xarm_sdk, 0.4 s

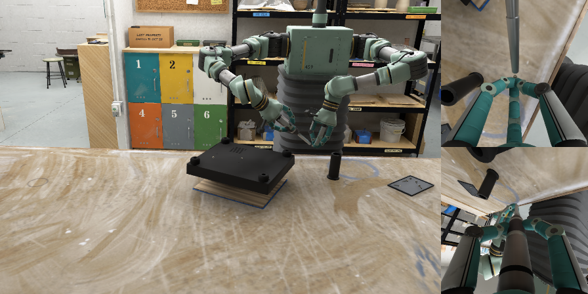R 454 -164 190, -28 74 -61, -95 -29 9, 23, tips 0 -18 145, 21 11 146, -14 8 145. L 407 -44 96, 9 -25 -96, -66 -74 13, 0, tips 0 4 146, 4 -1 146, -5 -4 146. Base. Camera 1805 -383 641, -93 -3 -38, -4 100 1
right.set_servo_cartesian([454.2, -163.7, 189.6, 171.8, 51.8, -79.5])
right.set_gripper_position(136)
right.move_thumb(0.0, -17.8, 144.8)
right.move_index(21.4, 10.9, 146.4)
right.move_middle(-14.3, 7.8, 145.4)
left.set_servo_cartesian([406.8, -43.8, 96.2, 172.1, -13.4, -40.0])
left.set_gripper_position(0)
left.move_thumb(0.0, 4.2, 145.8)
left.move_index(4.2, -0.9, 145.7)
left.move_middle(-5.3, -3.7, 146.4)
base.move(0.0, 0.0, 0.0)

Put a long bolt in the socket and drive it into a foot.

right.set_servo_cartesian([453.2, -157.3, 185.0, 171.0, 51.9, -80.2])
right.set_gripper_position(137)
right.move_thumb(0.0, 11.1, 126.8)
right.move_index(-20.6, -11.2, 113.4)
right.move_middle(22.6, -8.3, 115.4)
left.set_servo_cartesian([406.3, -43.5, 97.0, 172.1, -13.5, -40.0])
left.set_gripper_position(306)
left.move_thumb(0.0, -26.5, 121.4)
left.move_index(-32.0, 18.9, 107.6)
left.move_middle(32.2, 18.9, 107.4)
